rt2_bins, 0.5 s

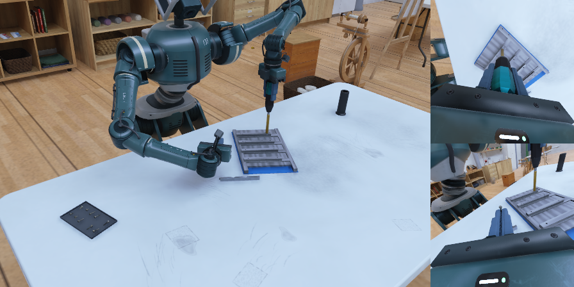R 393 -72 854, -64 76 -13, 77 64 1, 2. L 357 204 953, 1 1 -100, 99 -11 1, 34. Base. Camera 1356 -873 1575, -67 54 -50, 62 79 3

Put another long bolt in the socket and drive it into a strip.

0 128 128 128 128 128 128 255 128 128 131 128 128 128 254 128 128 128
